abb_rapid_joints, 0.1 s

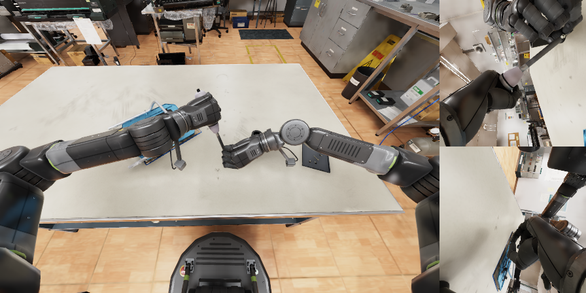R joints 77 49 -80 114 118 -41 -119, 431 -14 824, 49 63 -60, -79 61 0, 0, tips 18 40 106, 19 52 108, 7 44 65, -10 42 58, -21 41 53. L joints 77 45 -73 129 14 -47 0, 535 36 940, 91 -4 -41, -6 97 -22, 0, tips 36 -62 104, 20 -35 72, 6 -34 71, -9 -30 67, -21 -28 66. Torso joints 180. Base. Camera 157 1 1252, 59 1 -81, 1 -100 0
T_ROB_R: MoveAbsJ [76.6,48.9,-80.1,113.9,117.7,-40.8,-119.0], vmax, fine, tool0;
T_ROB_R: g_MoveTo 0.0;
T_ROB_R: Set_thumb [17.7,39.5,106.4];
T_ROB_R: Set_index [19.1,51.6,107.8];
T_ROB_R: Set_middle [6.8,43.9,64.8];
T_ROB_R: Set_ring [-10.5,41.9,57.8];
T_ROB_R: Set_little [-21.3,41.0,52.5];
T_ROB_L: MoveAbsJ [76.9,44.6,-73.1,128.8,13.8,-46.9,-0.3], vmax, fine, tool0;
T_ROB_L: g_MoveTo 0.0;
T_ROB_L: Set_thumb [35.5,-62.2,103.5];
T_ROB_L: Set_index [19.6,-35.3,71.5];
T_ROB_L: Set_middle [6.0,-34.0,71.1];
T_ROB_L: Set_ring [-8.8,-29.5,66.5];
T_ROB_L: Set_little [-21.0,-28.5,65.6];
Set_torso [180.2];
Set_base [0.0,0.0,0.0];

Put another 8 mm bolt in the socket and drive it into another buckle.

T_ROB_R: MoveAbsJ [76.7,49.0,-80.1,114.0,117.7,-40.8,-118.9], vmax, fine, tool0;
T_ROB_R: g_MoveTo 0.1;
T_ROB_R: Set_thumb [17.7,41.7,105.5];
T_ROB_R: Set_index [20.0,46.9,104.3];
T_ROB_R: Set_middle [6.8,44.0,65.7];
T_ROB_R: Set_ring [-10.7,42.1,57.5];
T_ROB_R: Set_little [-20.7,40.9,52.2];
T_ROB_L: MoveAbsJ [76.4,44.4,-73.2,129.0,13.3,-47.2,-0.1], vmax, fine, tool0;
T_ROB_L: Set_thumb [34.2,-64.9,101.6];
T_ROB_L: Set_index [20.7,-45.2,54.5];
T_ROB_L: Set_middle [6.4,-45.0,55.1];
T_ROB_L: Set_ring [-10.6,-43.2,54.2];
T_ROB_L: Set_little [-22.4,-40.4,47.0];
Set_base [-0.1,0.1,0.0];
